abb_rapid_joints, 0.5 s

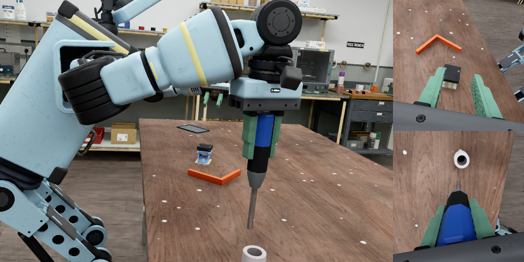R joints 123 98 -68 83 -94 115 -111, 315 -693 257, 0 0 -100, -100 -8 0, 33. L joints 97 22 -47 68 -63 100 -72, 542 68 204, -45 -74 -50, -86 52 0, 40. Torso joints 357. Base. Camera 6 -1199 422, 35 91 -23, 94 -34 7
T_ROB_R: MoveAbsJ [123.3,98.4,-67.6,82.7,-93.7,114.7,-110.5], vmax, fine, tool0;
T_ROB_R: g_MoveTo 32.5;
T_ROB_L: MoveAbsJ [96.9,21.7,-46.9,68.0,-63.4,99.5,-72.4], vmax, fine, tool0;
T_ROB_L: g_MoveTo 39.8;
Set_torso [356.9];
Set_base [0.0,0.0,0.0];

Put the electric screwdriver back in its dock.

T_ROB_R: MoveAbsJ [122.0,96.0,-63.9,70.0,-100.2,115.5,-117.7], vmax, fine, tool0;
T_ROB_R: g_MoveTo 1.0;
